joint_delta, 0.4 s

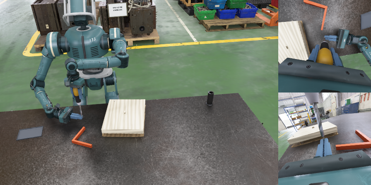R joints 18 31 -40 84 -49 44 -100, 465 -40 65, 28 96 -5, 96 -28 0, 2. L joints 89 7 -81 80 -93 98 48, 470 -30 229, 1 -1 -100, -42 -91 0, 36. Torso joints 381. Base. Camera 1708 289 1035, -84 4 -55, 7 100 -4

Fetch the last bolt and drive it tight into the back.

R500500500499500500499498 L493499494498494492499464
